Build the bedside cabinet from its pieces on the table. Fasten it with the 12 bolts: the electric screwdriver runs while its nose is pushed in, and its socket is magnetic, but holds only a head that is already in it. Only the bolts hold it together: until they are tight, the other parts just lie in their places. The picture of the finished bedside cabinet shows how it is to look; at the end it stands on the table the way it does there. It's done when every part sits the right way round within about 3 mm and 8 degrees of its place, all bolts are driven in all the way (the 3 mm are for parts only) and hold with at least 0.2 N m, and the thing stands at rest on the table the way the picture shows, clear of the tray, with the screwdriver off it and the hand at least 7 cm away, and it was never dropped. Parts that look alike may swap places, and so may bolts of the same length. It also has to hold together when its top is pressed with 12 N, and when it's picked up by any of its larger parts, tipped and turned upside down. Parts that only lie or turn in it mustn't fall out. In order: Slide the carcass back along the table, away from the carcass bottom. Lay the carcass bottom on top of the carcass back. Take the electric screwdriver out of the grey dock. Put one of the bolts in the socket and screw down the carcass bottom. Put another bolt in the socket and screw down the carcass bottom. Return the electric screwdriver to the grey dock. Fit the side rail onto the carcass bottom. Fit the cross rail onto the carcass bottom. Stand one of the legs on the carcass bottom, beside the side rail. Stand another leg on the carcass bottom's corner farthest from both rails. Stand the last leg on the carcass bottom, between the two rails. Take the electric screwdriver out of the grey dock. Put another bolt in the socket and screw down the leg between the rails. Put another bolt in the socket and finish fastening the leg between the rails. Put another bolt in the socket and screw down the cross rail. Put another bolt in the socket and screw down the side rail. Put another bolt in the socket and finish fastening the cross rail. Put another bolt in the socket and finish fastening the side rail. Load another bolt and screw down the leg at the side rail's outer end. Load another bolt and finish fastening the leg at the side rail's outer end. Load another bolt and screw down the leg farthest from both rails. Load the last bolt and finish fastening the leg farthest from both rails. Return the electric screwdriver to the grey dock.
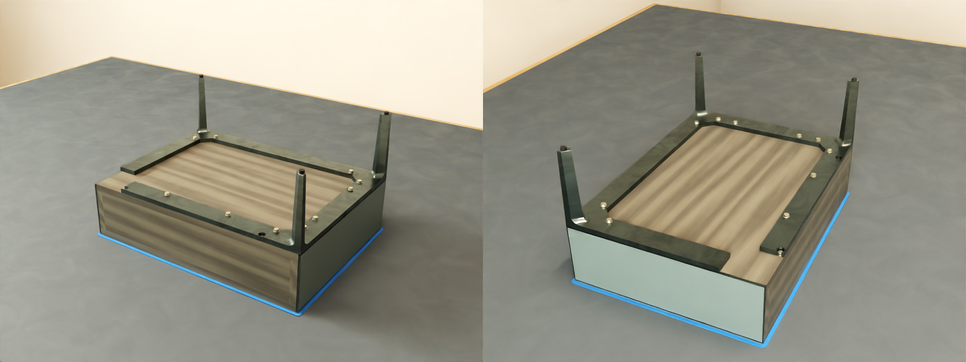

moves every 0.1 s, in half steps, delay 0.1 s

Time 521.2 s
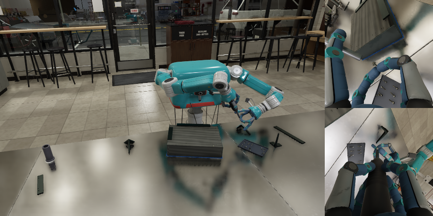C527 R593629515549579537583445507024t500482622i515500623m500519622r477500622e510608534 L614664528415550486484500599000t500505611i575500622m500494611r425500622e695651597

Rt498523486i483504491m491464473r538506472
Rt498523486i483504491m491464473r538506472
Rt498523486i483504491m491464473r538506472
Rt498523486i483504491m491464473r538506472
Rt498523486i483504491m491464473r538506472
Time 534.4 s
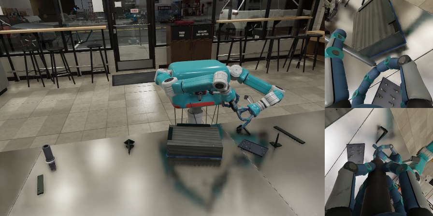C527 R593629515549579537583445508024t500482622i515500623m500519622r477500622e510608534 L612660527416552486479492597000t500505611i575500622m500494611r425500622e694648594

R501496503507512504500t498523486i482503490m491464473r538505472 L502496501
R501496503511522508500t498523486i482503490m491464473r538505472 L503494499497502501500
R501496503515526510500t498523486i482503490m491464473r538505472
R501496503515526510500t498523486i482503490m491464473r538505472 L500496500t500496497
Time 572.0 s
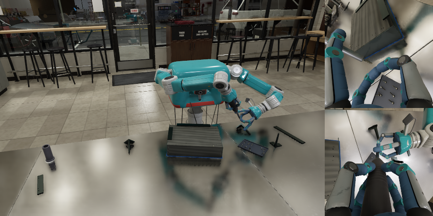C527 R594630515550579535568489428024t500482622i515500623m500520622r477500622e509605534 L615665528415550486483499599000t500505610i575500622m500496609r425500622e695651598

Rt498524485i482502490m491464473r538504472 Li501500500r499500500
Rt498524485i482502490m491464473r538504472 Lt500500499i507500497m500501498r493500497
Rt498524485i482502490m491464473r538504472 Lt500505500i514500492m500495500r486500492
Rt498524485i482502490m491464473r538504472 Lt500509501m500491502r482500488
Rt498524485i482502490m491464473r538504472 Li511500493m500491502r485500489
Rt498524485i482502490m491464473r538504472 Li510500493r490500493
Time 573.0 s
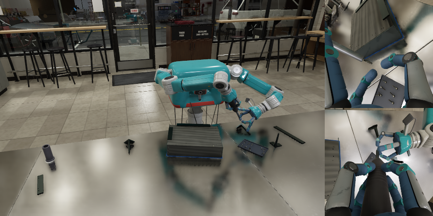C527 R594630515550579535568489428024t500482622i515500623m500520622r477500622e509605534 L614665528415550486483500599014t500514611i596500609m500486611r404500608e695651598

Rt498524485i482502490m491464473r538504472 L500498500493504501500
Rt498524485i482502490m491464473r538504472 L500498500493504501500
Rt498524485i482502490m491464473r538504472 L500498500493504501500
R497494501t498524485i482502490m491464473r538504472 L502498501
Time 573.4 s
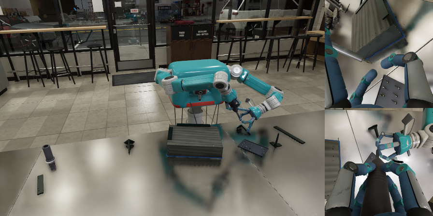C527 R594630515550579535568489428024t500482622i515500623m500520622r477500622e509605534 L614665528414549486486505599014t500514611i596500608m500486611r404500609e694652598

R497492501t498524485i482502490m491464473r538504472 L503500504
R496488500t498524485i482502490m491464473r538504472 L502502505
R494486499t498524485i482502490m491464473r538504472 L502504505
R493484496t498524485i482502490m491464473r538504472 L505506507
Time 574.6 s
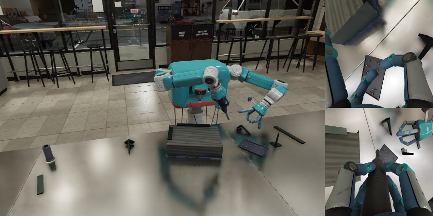C527 R573626508541587527567491426024t500482622i515500623m500520622r477500622e494600533 L633667534445583490486503599009t500511610i595500609m500489610r405500610e701635599

R402510481489506521500t498524485i482502490m491464473r538504472e437486508 L571488524514496435500t500497498m500504498
R404508481487506520500t498524485i482502490m491464473r538505472 L567488523512496438500t500497499i495500504m500504498r505500504
R404506481487506520500t498524485i482502490m491464473r538505472 L560490522511496445500i495500504m500503499r505500504
R403506479489506521500t498524485i482502490m491464473r538505472 L543492518508498459500t500502503i506500495m500496504r494500495
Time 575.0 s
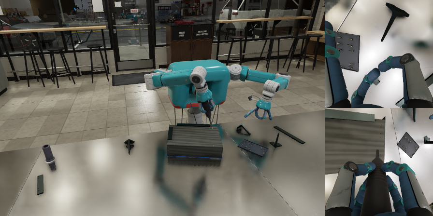C527 R551629503528595516564495423024t500482622i515500623m500520622r477500622e481598536 L648666539489599497484501599000t500507608i589500614m500494607r411500615e701624595

R403508479490506520500t498524485i482502490m491464473r538505472e446490517 L526496511504500475500i507500494r494500495
R403510479488506519500t498524485i482502490m491464473r538505472 Lt500503502i506500495r495500496
R405510480487506520500t498524485i482502490m491464473r538505472 L503496504502500496500i503500497r496500497
R406510478489506521500t498524485i482502490m491464473r538505472
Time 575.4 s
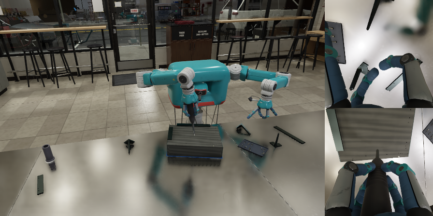C527 R529633497514599507561497421024t500482622i515500623m500520622r477500622e469596539 L652666540500600500483500599007t500510611i595500609m500490611r405500610e700622594

R410512478490506520500t498524485i482502490m491464473r538505472 L500498500
R431512485491504513500t498524485i482502490m491464473r538505472
R460512490494502508500t498524485i482502490m491464473r538505472e481498510 Lr498500498
R482514495t498524485i482502490m491464473r538505472
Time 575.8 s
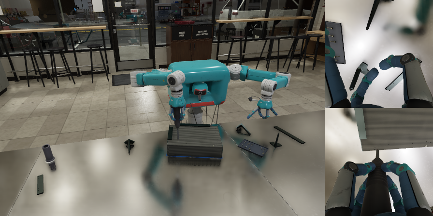C527 R514637493503600500559498419024t500482622i515500623m500520622r477500622e462597542 L652666540500600500484500599007t500510611i596500609m500490611r405500610e700622593

R496512500499500502500t498524485i482502490m491464473r538505472
R499504502t498524485i482502490m491464473r538505472
Rt498524485i482502490m491464473r538505472
Rt498524485i482502490m491464473r538505472
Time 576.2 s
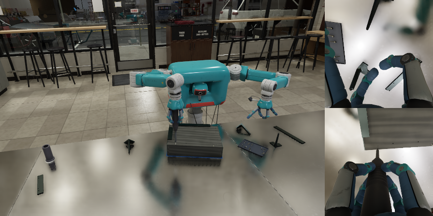C527 R513639492503600500559498419024t500482622i515500623m500520622r477500622e461597542 L652666540500600500484500599007t500510611i596500608m500490611r405500610e700622593

Rt498524485i482502490m491464473r538505472
Rt498524485i482502490m491464473r538505472
Rt498524485i482502490m491464473r538505472
Rt498524485i482502490m491464473r538505472
Rt498524485i482502489m491464473r538505472
Rt498524485i482502489m491464473r538505472
Rt498524485i482502490m491464473r538505472
Rt498524485i482502490m491464473r538505472
Rt498524485i482502490m491464473r538505472
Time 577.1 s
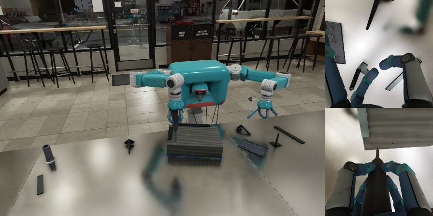C527 R513639492503600500559498419024t500482622i515500623m500520622r477500622e461597542 L652666540500600500484500599007t500510611i596500608m500490611r405500610e700622593

Rt498524485i482502490m491464473r538505472
Rt498524485i482502490m491464473r538505472
Rt498524485i482502490m491464473r538505472
Rt498524485i482502490m491464473r538505472
Rt498524485i482502490m491464473r538505472
Rt498524485i482502490m491464473r538505472
Rt498524485i482502490m491464473r538505472
Rt498524485i482502490m491464473r538505472
Rt498524485i482502490m491464473r538505472
R501498503t498524485i482502490m491464473r538505472
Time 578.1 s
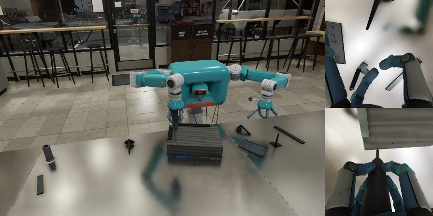C527 R513639492503600500559498419024t500482622i515500623m500520622r477500622e461597542 L652666540500600500484500599007t500510611i596500608m500490611r405500610e700622593

R501500503t498524485i482502490m491464473r538505472
R501500503t498524485i482502490m491464473r538505472
R501500503t498524485i482502490m491464473r538505472
Rt498524485i482502490m491464473r538505472
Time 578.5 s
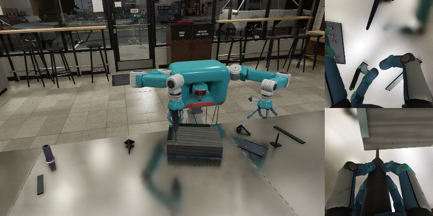C527 R513640492503600500559498419024t500482622i515500623m500520622r477500622e461598542 L652666540500600500484500599007t500510611i596500608m500490611r405500610e700622593

R498498504t498524485i482502490m491464473r538505472
R499500502t498524485i482502490m491464473r538505472
R501502503t498524485i482502490m491464473r538505472
R501504503t498524485i482502490m491464473r538505472
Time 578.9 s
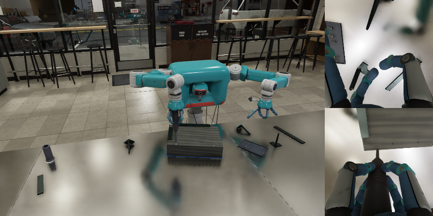C527 R513640493503600500559498419024t500482622i515500623m500519622r477500622e461598542 L652666540500600500484500599007t500510611i596500608m500490611r405500610e700622593

R499494502t498524485i482502490m491464473r538505472
Rt498524485i482502490m491464473r538505472
Rt498524485i482502490m491464473r538505472
Rt498524485i482502490m491464473r538505472
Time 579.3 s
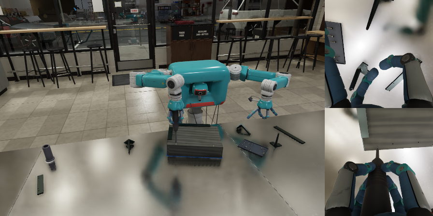C527 R513640493502600500559498419024t500482622i515500623m500520622r477500622e461598542 L652666540500600500484500599007t500510611i596500608m500490611r405500610e700622593

Rt498524485i482502490m491464473r538505472
Rt498524485i482502490m491464473r538505472
Rt498524485i482502490m491464473r538505472
Rt498524485i482502490m491464473r538505472
Rt498524485i482502490m491464473r538505472
Rt498524485i482502490m491464473r538505472
R501492503t498524485i482502490m491464473r538505472
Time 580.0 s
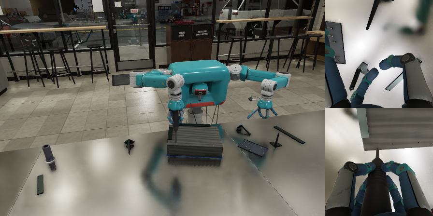C527 R513640493503600500559498419024t500482622i515500623m500519622r477500622e461598542 L652666540500600500484500599007t500510611i596500608m500490611r405500610e700622593

R501488503t498524485i482502490m491464473r538505472
R501488503t498524485i482502490m491464473r538505472
R500490504t498524485i482502490m491464473r538505472
Rt498524485i482502490m491464473r538505472
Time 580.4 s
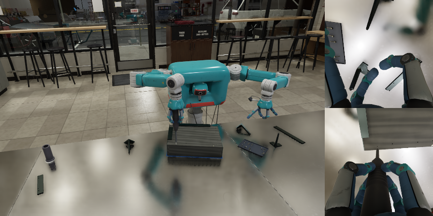C527 R514639493503600500559498419024t500482622i515500623m500520622r477500622e461597542 L652666540500600500484500599007t500510611i596500608m500490611r405500610e700622593

Rt498524485i482502490m491464473r538505472
R499494502t498524485i482502490m491464473r538505472
Rt498524485i482502490m491464473r538505472
Rt498524485i482502490m491464473r538505472
Rt498524485i482502490m491464473r538505472
Rt498524485i482502490m491464473r538505472
Rt498524485i482502490m491464473r538505472
Rt498524485i482502490m491464473r538505472
Rt498524485i482502490m491464473r538505472
Rt498523485i482502490m491464473r538505472
Rt498523485i482503490m491464473r538505472
Rt498524485i482503490m491464473r538505472
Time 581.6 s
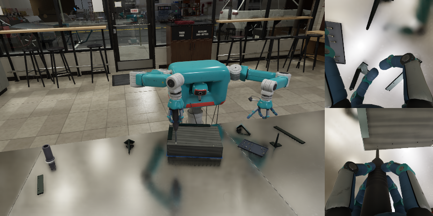C527 R513639493503600500559498419024t500482622i515500623m500520622r477500622e461597542 L652666540500600500484500599007t500510611i596500608m500490611r405500610e700622593

Rt498524485i482502490m491464473r538505472
Rt498524485i482503490m491464473r538505472
Rt498523485i482503490m491464473r538505472
Rt498523485i482503490m491464473r538505472
Rt498524485i482503490m491464473r538505472
Rt498524485i482503490m491464473r538505472
Rt498523485i482503490m491464473r538505472
Rt498523485i482503490m491464473r538505472
Rt498523485i482503490m491464473r538505472
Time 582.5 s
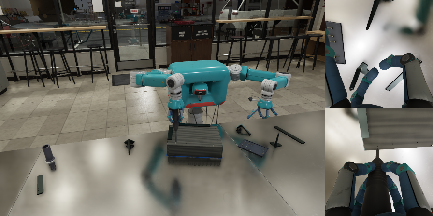C527 R513639493503600500559498419024t500482622i515500623m500519622r477500622e461597542 L652666540500600500484500599007t500510611i596500608m500490611r405500610e700622593

Rt498524485i482503490m491464473r538505472
R499496502t498524485i482503490m491464473r538505472
R499498502t498523485i482503490m491464473r538505472
R499500502t498523485i482503490m491464473r538505472
R501498503t498523485i482503490m491464473r538505472
R501496503t498523485i482503490m491464473r538505472
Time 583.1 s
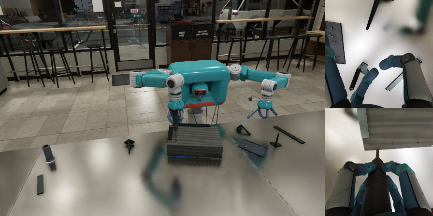C527 R513639493503600500559498419024t500482622i515500623m500519622r477500622e461598542 L652666540500600500484500599007t500510611i596500608m500490611r405500610e700622593

R501498503t498523485i482503490m491464473r538505472
Rt498523485i482503490m491464473r538505472
R501500503t498523485i482503490m491464473r538505472
R501500503t498523485i482503490m491464473r538505472
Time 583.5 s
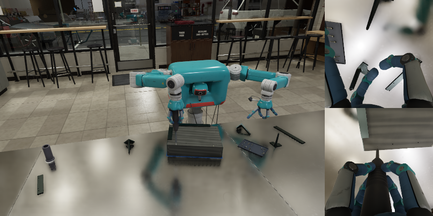C527 R514640493503600500559498419024t500482622i515500623m500519622r477500622e461598542 L652666540500600500484500599007t500510611i596500608m500490611r405500610e700622593

R501502503t498523485i482503490m491464473r538505472
R500504500t498523485i482503490m491464473r538505472
R499494502t498523485i482503490m491464473r538505472
Rt498523485i482503490m491464473r538505472
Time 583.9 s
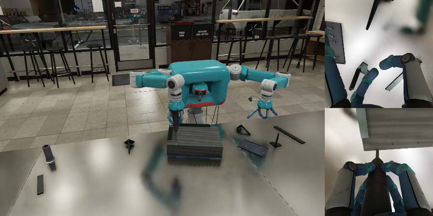C527 R514640493502600500559498419024t500482622i515500623m500519622r477500622e461598542 L652666540500600500484500599007t500510611i596500608m500490611r405500610e700622593

R499496502t498523485i482503490m491464473r538505472
Rt498523486i482503491m491464473r538505472
Rt498523486i482503491m491464473r538505472
Rt498523485i482503490m491464473r538505472
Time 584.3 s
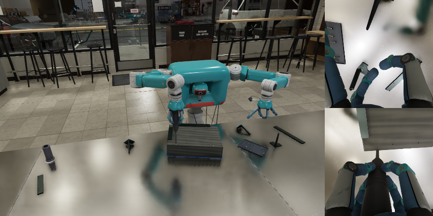C527 R514640493503600500559498419024t500482622i515500623m500519622r477500622e461598542 L652666540500600500484500599007t500510611i596500608m500490611r405500610e700622593

Rt498523486i482503490m491464473r538505472
Rt498523486i482503490m491464473r538505472
Rt498523486i482503490m491464473r538505472
Rt498523486i482503490m491464473r538505472
R501492503t498523486i482503490m491464473r538505472
R502488501t498523486i482503490m491464473r538505472
R499486502t498523486i482503490m491464473r538505472
R499488502t498523486i482503490m491464473r538505472
